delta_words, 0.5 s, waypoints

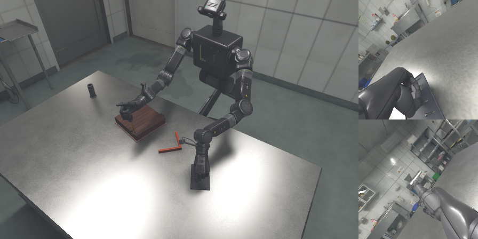R -258 830 913, 11 1 -99, -99 -2 -11, 0, tips 67 94 79, 22 48 75, 5 42 72, -11 40 70, -29 45 73. L 95 1046 693, -1 100 -5, 8 5 100, 0, tips 17 -39 106, 19 -52 108, 6 -45 64, -10 -42 57, -22 -42 52. Base. Camera 1059, 0 68 73, 100 -1 0

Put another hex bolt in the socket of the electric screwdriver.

R left 1 down 6 away 1 tipnear 1t498501500i500500498m500501496r500501496l500500499 L right 0 open 1t500496499i501504498m500500499r500500500l500500500 B500500500
